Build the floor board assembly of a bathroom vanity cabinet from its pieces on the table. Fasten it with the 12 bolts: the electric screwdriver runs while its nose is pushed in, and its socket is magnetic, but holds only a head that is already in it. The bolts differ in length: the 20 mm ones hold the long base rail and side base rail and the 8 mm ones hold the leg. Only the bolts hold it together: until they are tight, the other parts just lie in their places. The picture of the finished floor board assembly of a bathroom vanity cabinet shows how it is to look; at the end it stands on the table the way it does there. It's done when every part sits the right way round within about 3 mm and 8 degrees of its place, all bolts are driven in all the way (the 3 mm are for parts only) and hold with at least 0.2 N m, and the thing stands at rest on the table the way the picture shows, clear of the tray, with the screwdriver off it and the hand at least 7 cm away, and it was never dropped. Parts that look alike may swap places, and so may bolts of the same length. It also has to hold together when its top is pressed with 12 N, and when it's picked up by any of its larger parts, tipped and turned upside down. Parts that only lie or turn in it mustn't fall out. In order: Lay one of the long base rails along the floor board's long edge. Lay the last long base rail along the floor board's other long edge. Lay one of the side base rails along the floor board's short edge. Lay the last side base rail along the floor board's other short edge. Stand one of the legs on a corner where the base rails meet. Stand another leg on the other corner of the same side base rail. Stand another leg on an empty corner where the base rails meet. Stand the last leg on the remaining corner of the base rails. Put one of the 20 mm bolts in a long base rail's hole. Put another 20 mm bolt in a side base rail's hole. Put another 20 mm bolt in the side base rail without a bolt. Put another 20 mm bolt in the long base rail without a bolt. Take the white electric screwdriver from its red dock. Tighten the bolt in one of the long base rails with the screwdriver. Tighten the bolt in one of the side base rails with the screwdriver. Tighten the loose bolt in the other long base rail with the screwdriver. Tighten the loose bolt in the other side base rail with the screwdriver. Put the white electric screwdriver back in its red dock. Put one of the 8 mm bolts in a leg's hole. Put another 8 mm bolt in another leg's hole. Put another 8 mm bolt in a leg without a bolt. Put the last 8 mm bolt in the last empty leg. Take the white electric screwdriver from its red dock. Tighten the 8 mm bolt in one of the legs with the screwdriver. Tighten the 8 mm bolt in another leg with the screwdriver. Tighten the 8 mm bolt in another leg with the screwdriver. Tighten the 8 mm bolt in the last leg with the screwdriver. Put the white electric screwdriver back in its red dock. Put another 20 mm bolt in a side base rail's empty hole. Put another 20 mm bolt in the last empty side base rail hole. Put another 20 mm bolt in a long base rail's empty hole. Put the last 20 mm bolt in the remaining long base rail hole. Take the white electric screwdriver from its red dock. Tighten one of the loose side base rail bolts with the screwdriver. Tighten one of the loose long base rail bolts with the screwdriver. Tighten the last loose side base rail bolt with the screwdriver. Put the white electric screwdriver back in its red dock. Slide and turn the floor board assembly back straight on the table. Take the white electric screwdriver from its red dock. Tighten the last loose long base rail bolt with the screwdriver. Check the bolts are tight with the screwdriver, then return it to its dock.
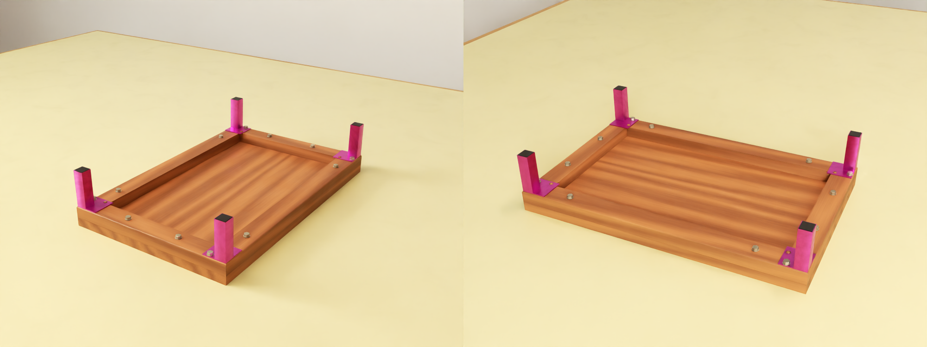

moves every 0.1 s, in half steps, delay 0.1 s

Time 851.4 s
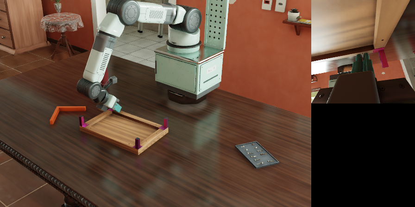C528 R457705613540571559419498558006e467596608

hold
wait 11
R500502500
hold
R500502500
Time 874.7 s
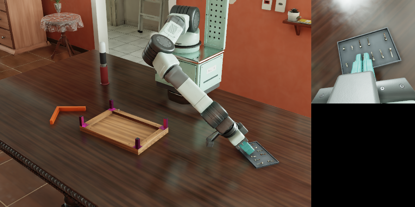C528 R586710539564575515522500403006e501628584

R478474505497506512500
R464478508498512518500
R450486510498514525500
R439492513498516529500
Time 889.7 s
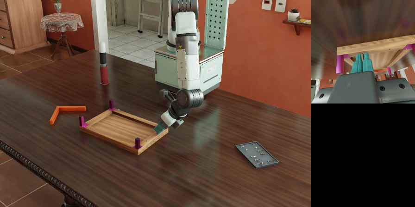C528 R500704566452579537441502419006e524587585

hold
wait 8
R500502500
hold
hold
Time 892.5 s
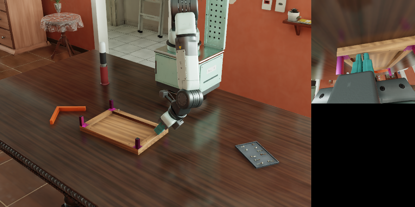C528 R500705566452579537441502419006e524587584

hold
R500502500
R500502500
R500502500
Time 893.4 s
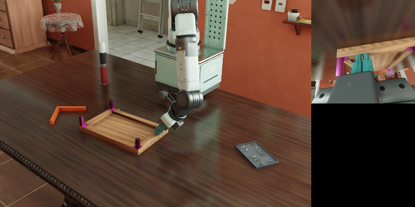C528 R500706566452580537441502419006e524588584

R500500500498500499505
hold
R498500499500500500500
R500500500
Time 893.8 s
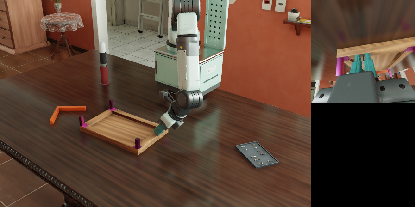C528 R500706566452580536442502419011e526588584

hold
hold
hold
hold
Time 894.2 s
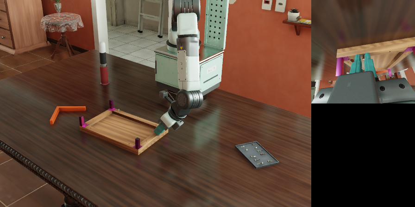C528 R500706566452580537442502419011e526588584

hold
hold
hold
hold
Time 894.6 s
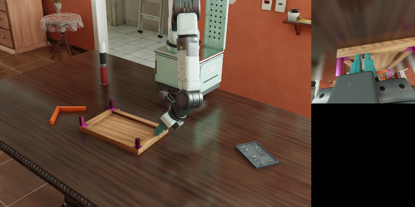C528 R500706566452580537442502419011e526588584

hold
hold
hold
hold
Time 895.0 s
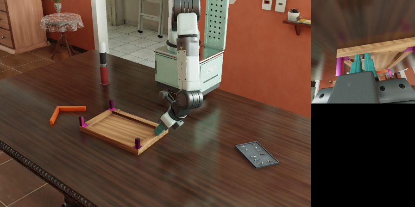C528 R500706566452580537442502419011e526588584

hold
hold
hold
hold
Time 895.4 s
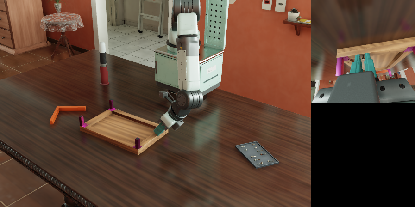C528 R500706566452580537442502419011e526588584

hold
hold
hold
hold
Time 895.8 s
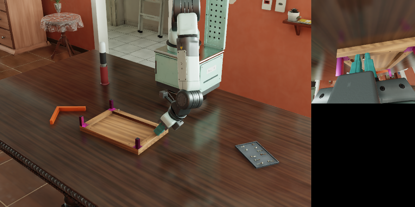C528 R500706566452580537442502419011e526588584

hold
hold
hold
hold
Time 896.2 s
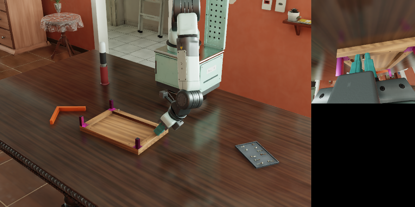C528 R500706566452580537442502419011e526588584

hold
hold
hold
hold
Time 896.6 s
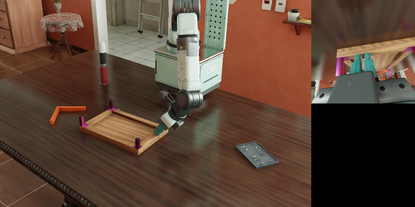C528 R500706566452580537442502419011e526588584

hold
hold
hold
hold
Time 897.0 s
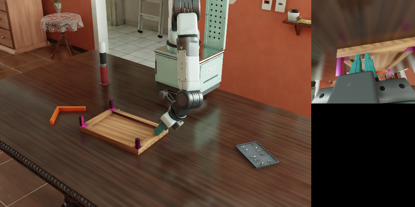C528 R500706566452580537442502419011e526588584

hold
hold
hold
hold
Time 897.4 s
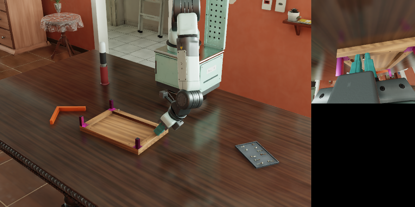C528 R500706566452580537442502419011e526588584

hold
hold
hold
hold
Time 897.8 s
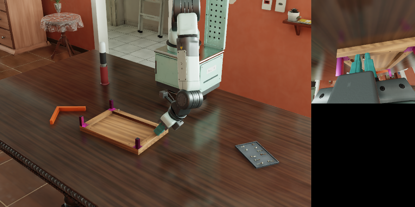C528 R500706566452580537442502419011e526588584

R500498500
R500494500
R501486498
R507480497501500498500
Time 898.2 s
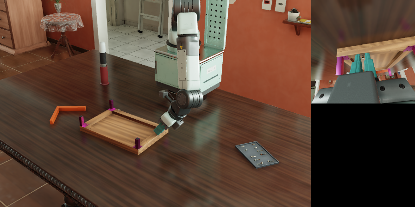C528 R500705566452580537442502419011e526587584

R515476495502498494500
R526482493503496488500
R539492492505494482500
R553508489509492475500
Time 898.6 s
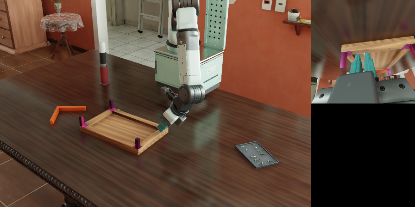C528 R504701565456582537443507418011e525584586

R565518485509488468500
R570524484509486465500
R570522484506486466500
R571518482506488466500
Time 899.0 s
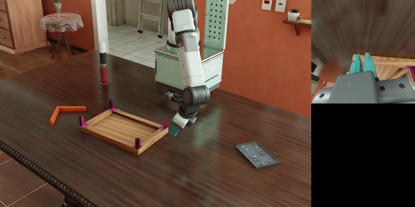C528 R518705562472588539454524414011e521586585

R572516480504486464503
R572514480502486463500
R571512482501486465496
R571508479499486466500
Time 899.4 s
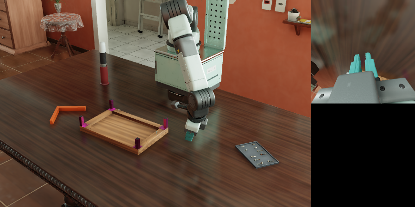C528 R532708558490591540470536411014e517592584

R573506476497486465500
R571504475497488465500
R573504476495486463500
R571502475492486464500
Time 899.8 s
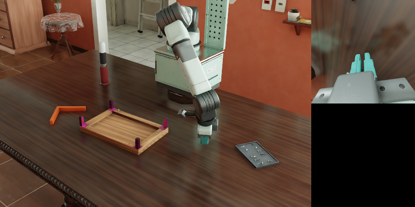C528 R547709553509592538489539409010e513598583

R571498472491488466500
R568494473490488467500
R569490471489486466500
R567488470487488465500
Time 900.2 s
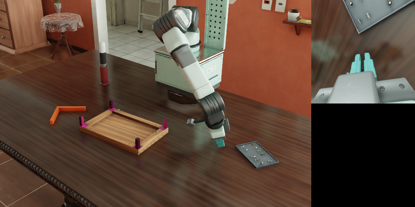C528 R562709547528590534507534406010e511605582

R565490471487488465500
R564488468484488466500
R564484468483490467500
R562480467482492469500
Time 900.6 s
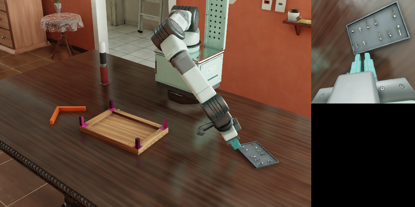C528 R575706541546584529522520405010e510612581

R558482466482492469500
R549490470483492475500
R534502477487494480500
R520512487492498487500
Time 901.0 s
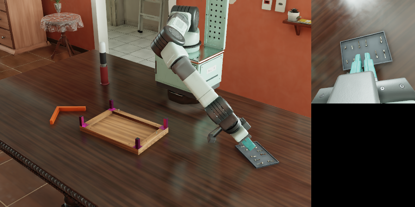C528 R586704535560577523531504405010e510619581

R510520495
R504520498498500499500
R501516498
R500508500
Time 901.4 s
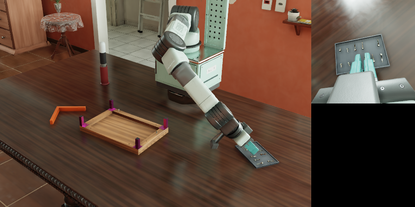C528 R588707533563574521531500405010e511624581

hold
hold
hold
hold
